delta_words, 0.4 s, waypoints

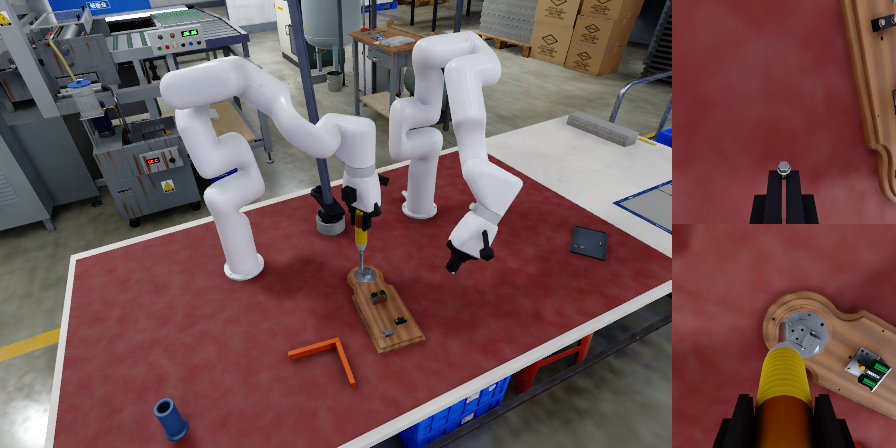R 31 651 886, -1 100 -1, 72 0 -70, 34. L 286 776 825, -50 81 -30, -85 -53 -1, 2. Camera 858, -3 60 80, 100 6 0

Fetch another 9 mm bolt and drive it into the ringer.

R left 2 down 3 tipaway 0 close 13 L left 40 near 10 tipnear 10 cw 14 tipright 2 close 2
